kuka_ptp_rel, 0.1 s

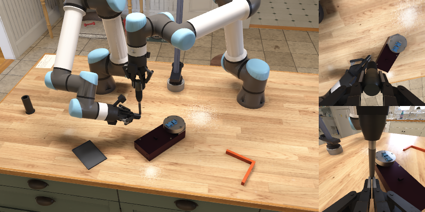R joints -5 14 120 85 43 32, 412 -140 118, -45 77 -44, 86 50 0, 2. L joints 46 18 78 96 90 31, 400 -118 293, 1 -1 -100, 25 97 -1, 30. Camera 1408 142 1025, -76 -13 -64, -16 99 -1

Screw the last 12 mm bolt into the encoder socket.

R: GRIP(0.0)
L: PTP_REL {A1 0.02, A2 0.06, A3 -0.09, A4 0.01, A5 -0.03, A6 3.84}
L: GRIP(0.0)
